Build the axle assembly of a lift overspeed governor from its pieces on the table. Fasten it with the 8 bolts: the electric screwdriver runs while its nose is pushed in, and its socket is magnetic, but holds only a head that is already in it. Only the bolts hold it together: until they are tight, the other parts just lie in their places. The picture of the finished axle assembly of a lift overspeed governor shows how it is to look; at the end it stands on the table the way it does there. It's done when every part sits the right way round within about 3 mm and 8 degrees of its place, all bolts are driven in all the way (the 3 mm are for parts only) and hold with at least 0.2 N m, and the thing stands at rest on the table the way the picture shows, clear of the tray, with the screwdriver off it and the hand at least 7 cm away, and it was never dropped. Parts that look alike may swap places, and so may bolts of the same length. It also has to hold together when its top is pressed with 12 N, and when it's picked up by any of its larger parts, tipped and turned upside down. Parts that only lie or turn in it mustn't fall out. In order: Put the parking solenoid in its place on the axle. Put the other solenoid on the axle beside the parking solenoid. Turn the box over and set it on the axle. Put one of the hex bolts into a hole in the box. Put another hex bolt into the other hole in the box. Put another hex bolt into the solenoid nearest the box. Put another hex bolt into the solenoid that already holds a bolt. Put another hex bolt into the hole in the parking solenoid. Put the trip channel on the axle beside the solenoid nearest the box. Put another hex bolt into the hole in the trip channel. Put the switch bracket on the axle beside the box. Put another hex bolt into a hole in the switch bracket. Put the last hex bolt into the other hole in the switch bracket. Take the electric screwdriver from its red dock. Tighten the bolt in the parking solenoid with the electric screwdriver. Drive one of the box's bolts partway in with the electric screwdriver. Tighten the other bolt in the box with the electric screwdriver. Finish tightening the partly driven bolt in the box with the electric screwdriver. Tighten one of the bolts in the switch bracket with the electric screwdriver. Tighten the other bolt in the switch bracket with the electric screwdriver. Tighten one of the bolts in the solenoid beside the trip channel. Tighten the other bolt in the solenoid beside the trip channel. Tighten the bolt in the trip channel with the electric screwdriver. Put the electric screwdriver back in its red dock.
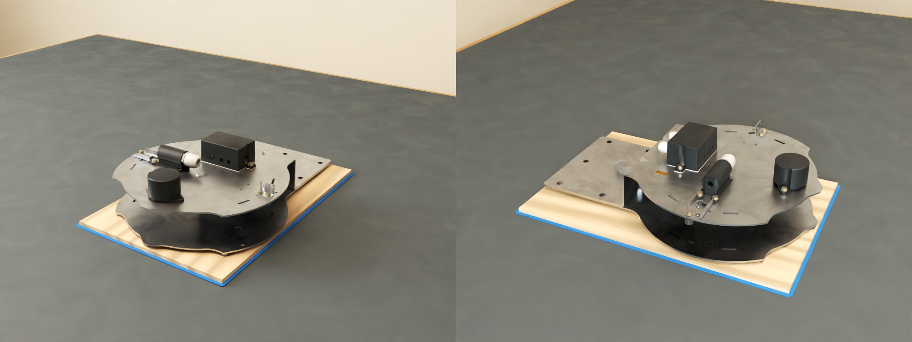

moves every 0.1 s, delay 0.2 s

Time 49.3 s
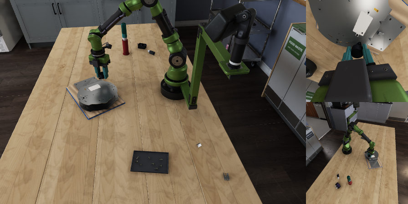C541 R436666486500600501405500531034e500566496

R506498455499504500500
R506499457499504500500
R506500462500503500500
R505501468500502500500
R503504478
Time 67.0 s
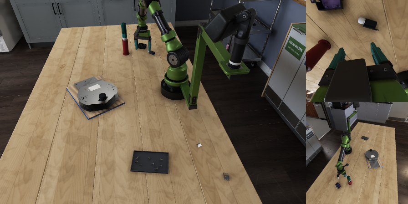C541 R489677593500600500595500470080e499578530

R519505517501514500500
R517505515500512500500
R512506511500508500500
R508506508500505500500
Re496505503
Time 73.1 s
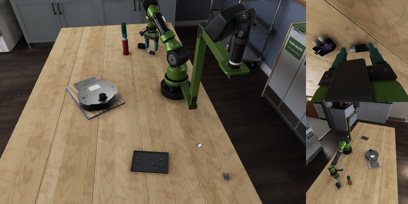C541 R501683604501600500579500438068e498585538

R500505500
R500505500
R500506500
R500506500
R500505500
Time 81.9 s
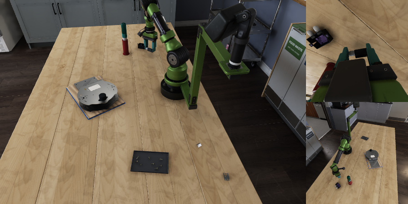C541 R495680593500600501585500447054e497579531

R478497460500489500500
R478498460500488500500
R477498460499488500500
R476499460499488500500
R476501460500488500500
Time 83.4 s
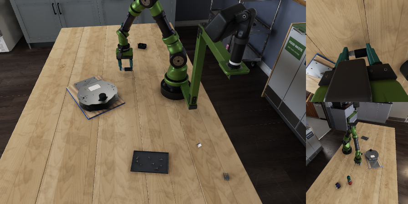C541 R459682530501600501600499509054e499567496

R494511490500497501500
R497511495
R499507499
R500502500
hold
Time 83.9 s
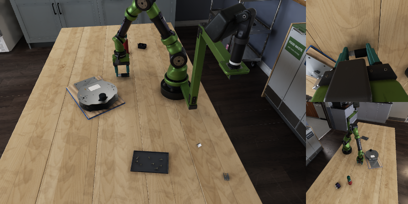C541 R457687526500600501599500513054e495569495

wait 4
R500502500
R500504500
R501505500
R501505500
R500504500
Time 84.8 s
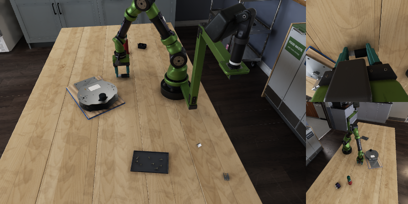C541 R457688526500600501599500513054e495569496

R500503500
R500503500
R500503500
R500500500
hold
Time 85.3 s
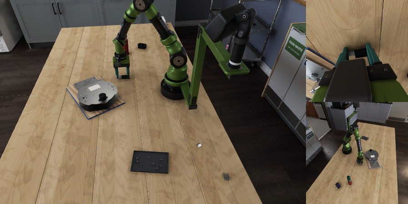C541 R457689526500600501599500513054e493570496

hold
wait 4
R500500500500500500515
R500500500500500500509
hold
hold
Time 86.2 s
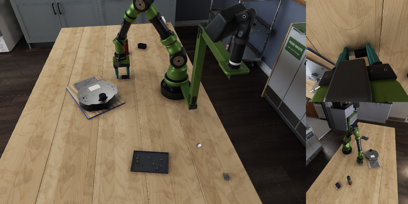C541 R457689526500600501599500513061e494570496

hold
hold
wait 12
R500494500
R500486500
R500483499499500500500
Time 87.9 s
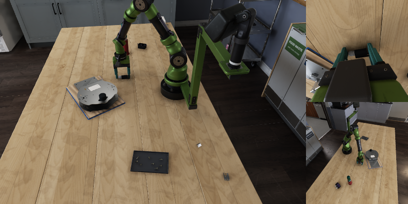C541 R457688526500600501599500513063e494569496

R500485499498500500500
R500490500496500499500
R500495499493500499517
R500498498489500499500
R500499498486500498500
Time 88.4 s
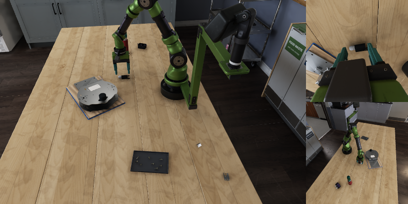C541 R457682526501600492599500513063e498567497

R500499498484500498500
R501499498482500498500
R501499498482500498500
R500498499482500498500
R499497499482500498500
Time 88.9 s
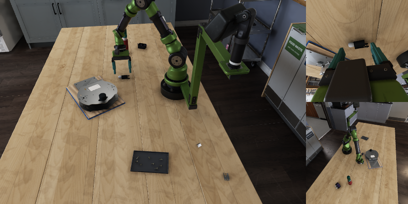C541 R457681524505592461599500513080e493572507

R500497499482500498500
R501498499482500498500
R501498498482500498500
R500497499482500498500
R500496500482500498500
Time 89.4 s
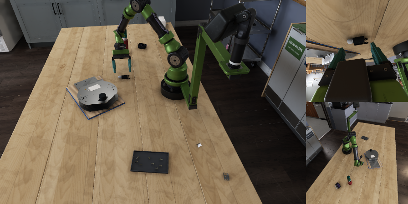C541 R458679524508573432599500512080e488580520

R500496499482500498500
R500497499483500498500
R500498500485500498500
R500498501488500498500
R500500501491500499500
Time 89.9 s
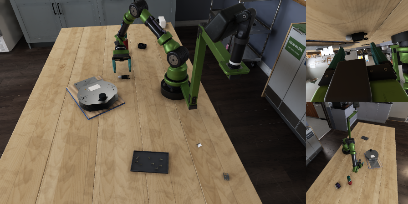C541 R458678524511550414599500513080e485592533

R500503500494500499500
R500503500497500499500
R499501499499500500500
hold
R500500500
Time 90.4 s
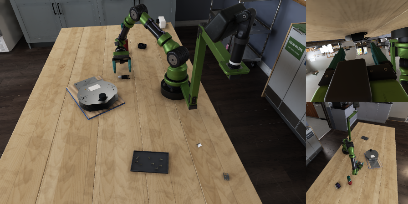C541 R457678524512541409599500513080e485597537

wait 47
R500501500500500500488
R500503499
R500504499
R500505499
R500506500
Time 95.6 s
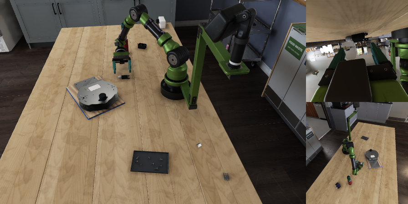C541 R457680524512541409599500513068e485597538

R500506500
R500505500
R500505500
R500505500
R500505500
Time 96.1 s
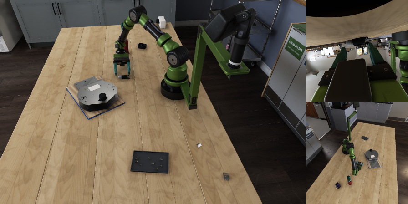C541 R457682524512541409599500513068e484599538

R500505500
R500505500
R500505500
R500505500
R500505500
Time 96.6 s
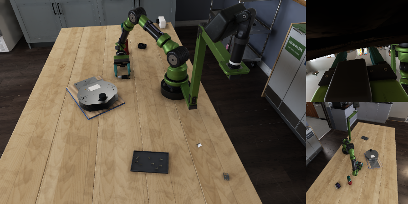C541 R457685524512541410599500513068e483601539

R500503500
R500502500
R500502500
R500500500
hold
hold
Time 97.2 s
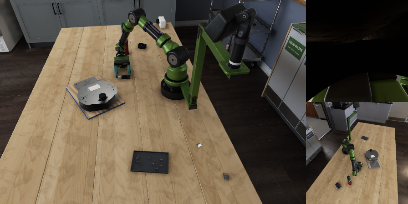C541 R457687524512541410599500513068e483602539

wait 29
R500499500500500500460
R500499500500500500460
R500500500500500500460
R500500500
hold
R500500500500500500460
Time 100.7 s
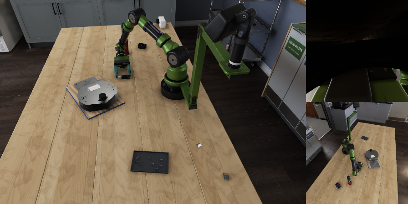C541 R457686524512541410599500513055e483602539

R500500500500500500490
R500500500500500500490
R500500500500500500490
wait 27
R500494500
R500487499
R500477499502502500500
R500469498504505500500
R498465497508508500500
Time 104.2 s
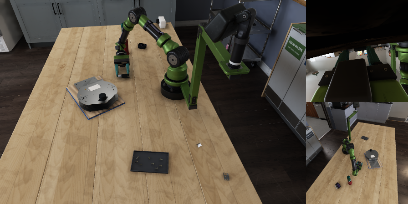C541 R457681523510542410599500511054e484597537

R496463498511511500500
R495465499512512500500
R495470499512513499500
R495475500513513498500
R496478501513513498500
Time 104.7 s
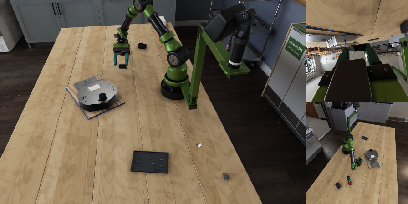C541 R456663522495558419600500493054e495576522

R496481501512513498500
R496484500512513497500
R497488500512512496500
R498490500512513495500
R498492500512513494500
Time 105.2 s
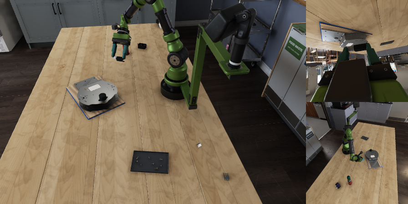C541 R453653522479576438595500468054e508565507

R499494501512513494500
R499497501512513494500
R499498501511513493500
R499499501510513492500
R499499501510513492500
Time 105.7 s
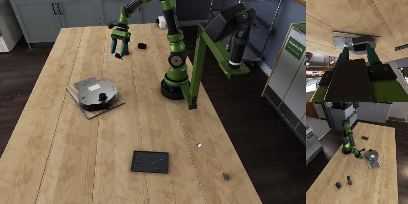C541 R452649523476590463584500446054e519560499

R499500500510513491500
R500501500510514491500
R500501500509514491500
R501501499508513490500
R501502499508513489500
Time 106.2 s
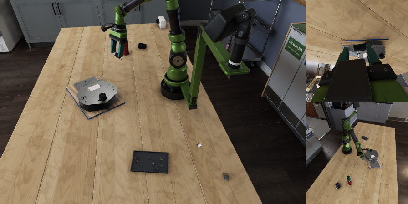C541 R452649523485598487568500426054e521559496

R501502499507513489500
R501503499507513489500
R502505499506513489500
R503507498505514488500
R503508498505514488500
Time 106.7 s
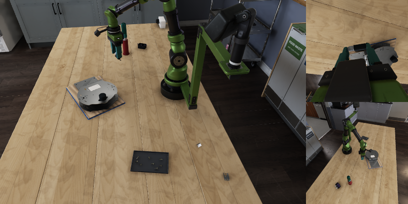C541 R453651523507600503545500411054e514561494

R502511498505513488500
R502513498504512487500
R502515497503513487500e471513500
R501518496502513488500
R502522495502513488500
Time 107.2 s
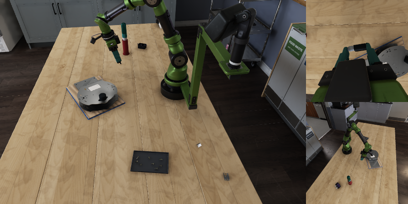C541 R454656522529595507524500403054e500566492

R502525495501513487500
R501530496500513487500
R500535496500512488500
R500534495500510490500
R500530495499509492500
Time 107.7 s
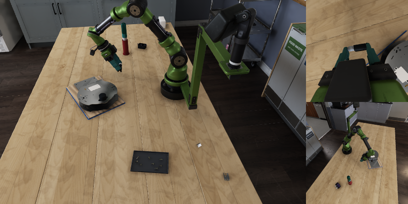C541 R455673519555584498496500400054e481580492

R500524496499506495500
R500517497
R500510498
R500504499500500500500
R500500500
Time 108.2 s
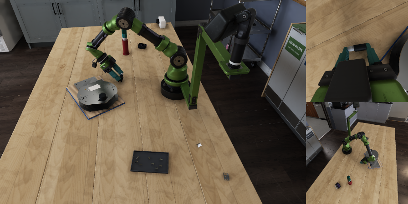C541 R455684517561579492487500401054e473589493

R500499500
hold
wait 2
R500501501
R501503502
R501504503
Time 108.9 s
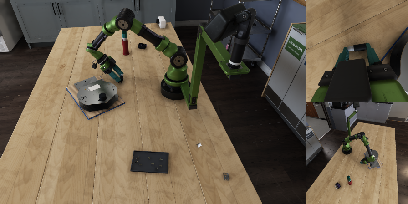C541 R455685517561579492487500401054e472589493

R501504502
R500504501
R500504500
R500503500
R500502500
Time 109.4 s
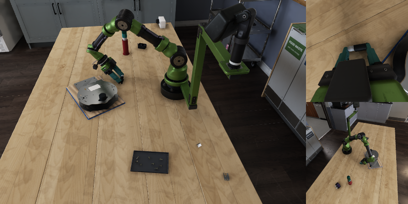C541 R455687518561579492487500401054e472591494

R500502500
R500500500
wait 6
R500500500500500500514
R500500500500500500509
hold
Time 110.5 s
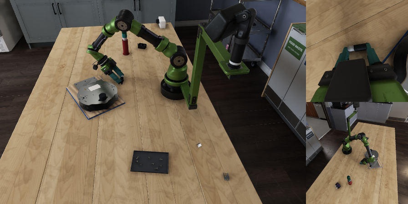C541 R455687518561579492487500401055e471591494

hold
hold
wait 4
Re499502494
hold
hold
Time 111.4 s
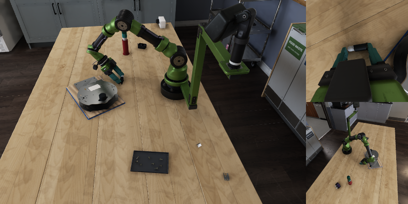C541 R455687518561579492487500401063e471591493

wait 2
R500497500
R500490500
R500485500500499500500
R501485500500498501500
R500488500500497502500
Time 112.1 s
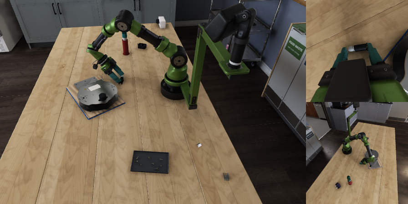C541 R455684518561579492487500401063e473589492

R500493500500494502500
R500497501500491503484
R500500501500488505500
R500501501500486506500
R500501500500485506500
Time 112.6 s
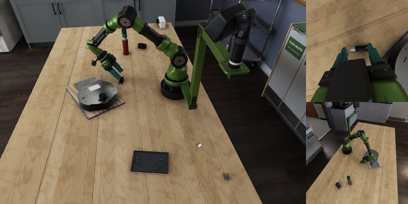C541 R455680518557582501502500400063e477584490

R500501501500484507500
R500500501499483507500
R500500500498483507500
R500501499498484507500
R500501499497484506500
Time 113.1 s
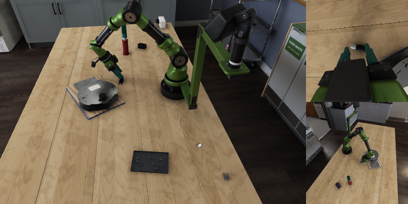C541 R455680518543589515532500405047e484577487

R500500499497484506500
R500499499497484506500
R499499499496483506500
R499500499496484505500
R499500499496484505500
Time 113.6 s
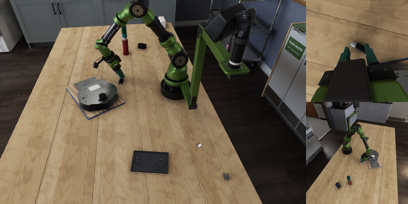C541 R455680518528594520557500418047e492571488

R499500499495484505500
R500500499495484505500
R500500499495484504500
R500500498494483504500
R500500498494483504500
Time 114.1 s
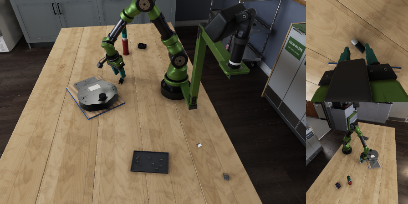C541 R455680517513598518580500440047e498567491

R500500498494484503500
R501500498493484503500
R501500498493484502500
R501500498494486502500
R501500498495488501500
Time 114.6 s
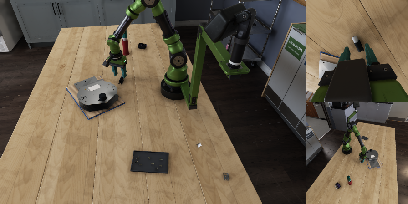C541 R455681516502600507596500471047e503565496

R501501498496491501500
R501503499497494501500
R501503500499496500500
hold
hold
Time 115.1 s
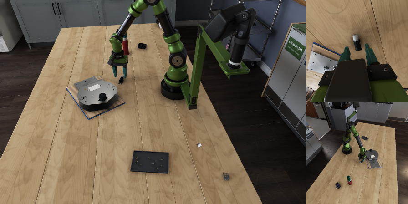C541 R456681515500600501599500487047e504565499

hold
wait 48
R500501500499500500488
R500504500
R500505500500500500500
R500505500
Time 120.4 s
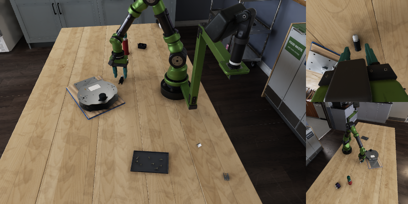C541 R456682515500600500599500487040e503565499

R500505500
R501505500
R501505500
R500506500
R500506500
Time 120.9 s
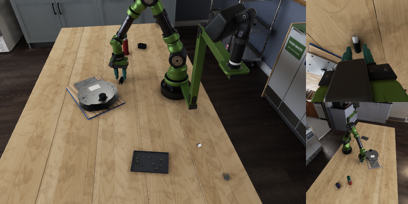C541 R456685515500600500599500487035e501566500

R500505500
R500505500
R500505500
R500505500
R500504500
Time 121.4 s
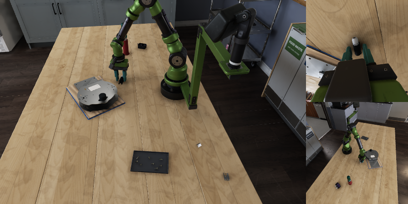C541 R456688515500600500599500487035e499567500

R500504500
R500503500
R500502500
R500502500
R500503500
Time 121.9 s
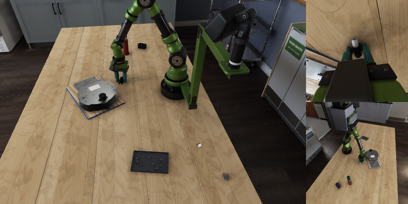C541 R456690515500600500599500487035e497568500

R500504500
R500500500
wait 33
R500499500
R500498500
R500497500500500500464
hold
hold
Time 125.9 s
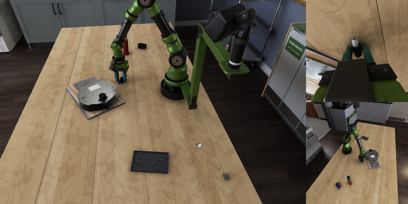C541 R456689515500600500599500487035e498568500

hold
hold
hold
hold
hold
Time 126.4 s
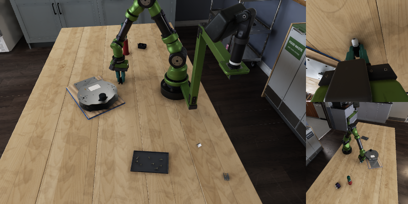C541 R456689515500600500599500487017e498568500

hold
hold
hold
hold
hold
Re497501493
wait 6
R500495501
R500488500
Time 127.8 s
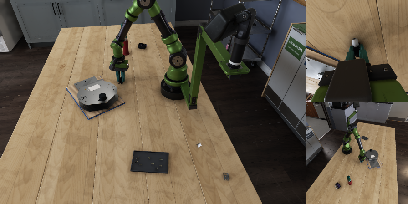C541 R456689515500600500599500487017e497568498

R499477497500501500500
R496468494500502500500
R494462491500505500500
R491459486500507500500
R488460481500509500500
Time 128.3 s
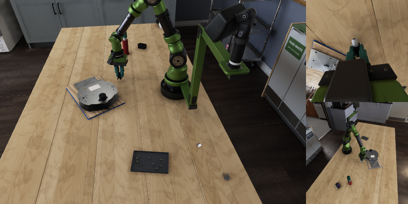C541 R454672512500600500598500481017e507563495

R485464478500511499500
R482472474500512499500
R480479470500513500500
R477487467500515501500
R475493464499517500500
